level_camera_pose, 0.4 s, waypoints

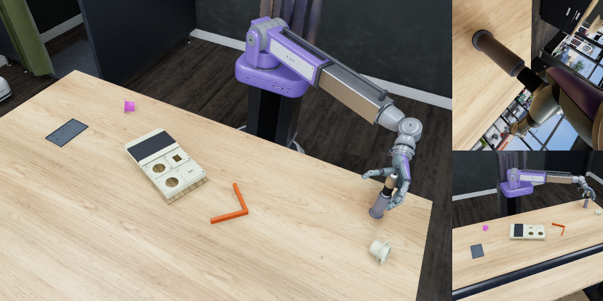R 477 872 693, -87 30 -39, 48 32 -82, 93, tips 15 -10 122, 21 104 119, 4 105 123, -12 106 119, -29 101 98. Base. Camera 1021, 1 71 71, 100 -1 0
R619718423413530461548532418093t500500500i500500500m500500500r500500500l500500500 B500500500

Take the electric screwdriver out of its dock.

R619718423413529461548532418086t504510502i500483502m500492501r500496501
